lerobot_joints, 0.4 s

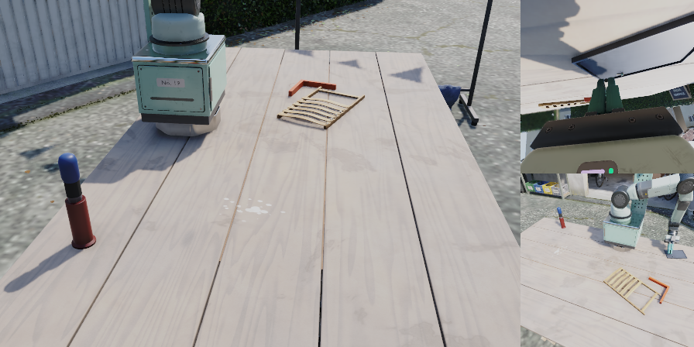R joints -94 67 21 111 95 -65 -1, 5 373 32, 71 11 -70, -14 99 1, 6. Camera 402 -1425 634, -11 87 -48, 99 13 0
{"j1.pos": -94.1, "j2.pos": 66.8, "j3.pos": 20.8, "j4.pos": 111.4, "j5.pos": 94.6, "j6.pos": -64.9, "j7.pos": -1.0, "grip.pos": 6}

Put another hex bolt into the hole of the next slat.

{"j1.pos": -81.5, "j2.pos": 56.0, "j3.pos": 21.0, "j4.pos": 126.2, "j5.pos": 81.7, "j6.pos": -50.5, "j7.pos": 7.7, "grip.pos": 6}
